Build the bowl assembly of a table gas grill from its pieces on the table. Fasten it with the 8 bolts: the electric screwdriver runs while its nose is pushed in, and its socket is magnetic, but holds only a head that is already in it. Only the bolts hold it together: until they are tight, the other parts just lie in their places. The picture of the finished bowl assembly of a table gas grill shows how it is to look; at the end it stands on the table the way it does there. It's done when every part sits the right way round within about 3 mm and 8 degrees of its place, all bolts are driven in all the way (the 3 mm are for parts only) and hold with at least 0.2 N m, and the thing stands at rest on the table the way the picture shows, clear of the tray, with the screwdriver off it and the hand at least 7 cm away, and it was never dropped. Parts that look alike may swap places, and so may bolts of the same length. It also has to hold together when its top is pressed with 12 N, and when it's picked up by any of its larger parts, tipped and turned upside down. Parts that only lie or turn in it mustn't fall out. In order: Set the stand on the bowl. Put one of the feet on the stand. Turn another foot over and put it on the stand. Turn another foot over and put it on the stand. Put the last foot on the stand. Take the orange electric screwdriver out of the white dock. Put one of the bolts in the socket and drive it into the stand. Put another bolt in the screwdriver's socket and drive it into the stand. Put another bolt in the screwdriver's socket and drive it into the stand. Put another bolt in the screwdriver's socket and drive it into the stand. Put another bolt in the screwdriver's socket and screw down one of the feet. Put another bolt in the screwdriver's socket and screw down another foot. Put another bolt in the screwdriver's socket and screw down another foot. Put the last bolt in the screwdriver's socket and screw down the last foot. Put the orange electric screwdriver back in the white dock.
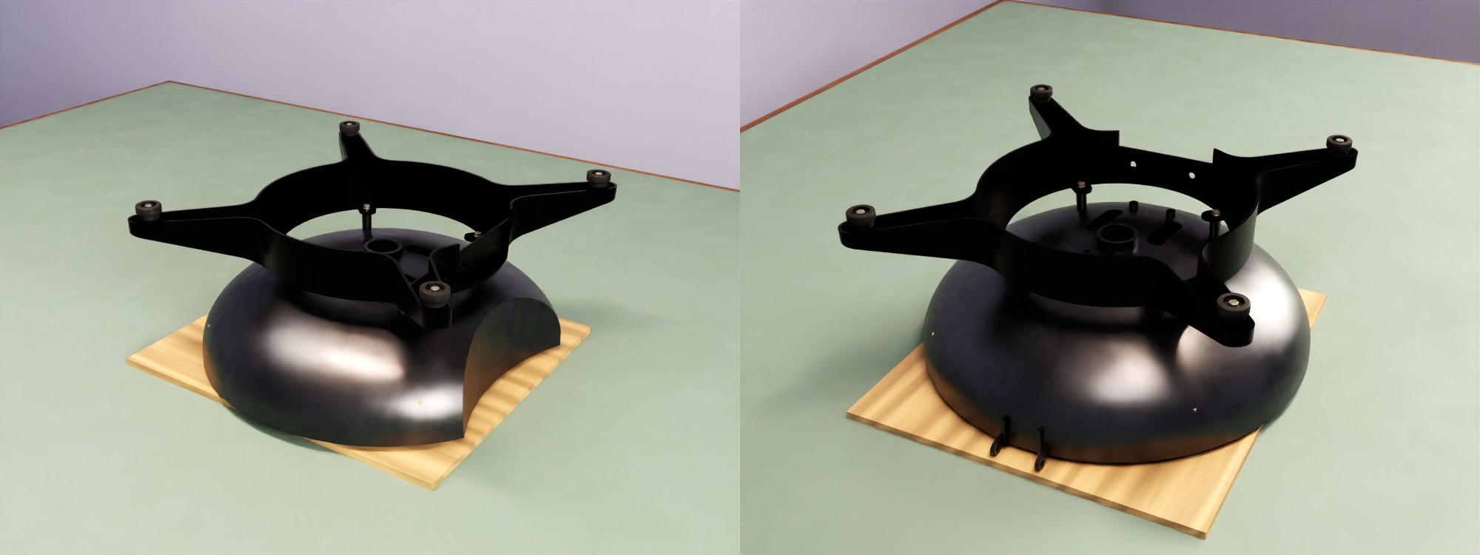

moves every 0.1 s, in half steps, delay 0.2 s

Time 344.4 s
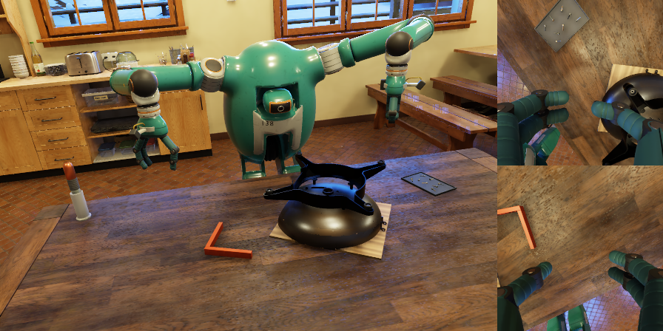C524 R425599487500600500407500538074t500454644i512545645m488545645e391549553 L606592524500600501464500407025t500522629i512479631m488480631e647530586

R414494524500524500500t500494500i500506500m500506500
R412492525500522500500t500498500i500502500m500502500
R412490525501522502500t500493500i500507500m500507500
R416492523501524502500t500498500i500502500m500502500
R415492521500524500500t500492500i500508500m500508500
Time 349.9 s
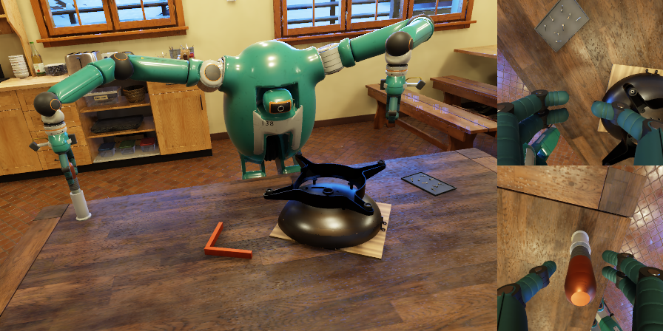C524 R348614509501600500460500591056t500462646i512535648m488535647e383540572 L606592524500600501464500407025t500522629i512479631m488480631e647530586

R500522500
R500514500t500501500m500499500
R500508500
hold
hold
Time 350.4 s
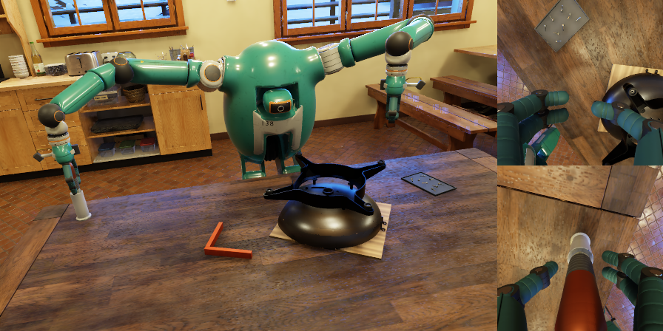C524 R348622509500600500460500592056t500463645i512536646m488536646e383544571 L606592524500600501464500407025t500522629i512479631m488480631e647530586

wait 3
R500502500
R500504500
R500506500
R500508500
R500508500
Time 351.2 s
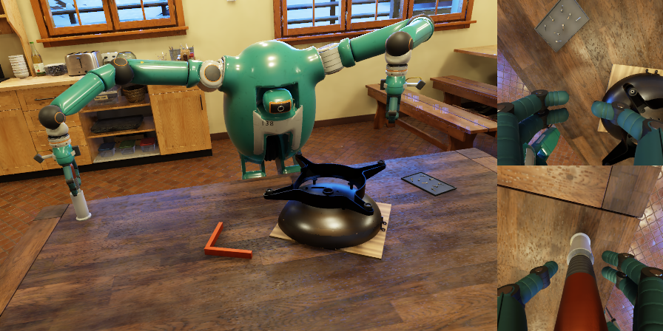C524 R348623509500600500460500591056t500463645i512536646m488536647e383544571 L606592524500600501464500407025t500522629i512479631m488480631e647530586

R500506500
R500506500
R500508500
R500500500
hold
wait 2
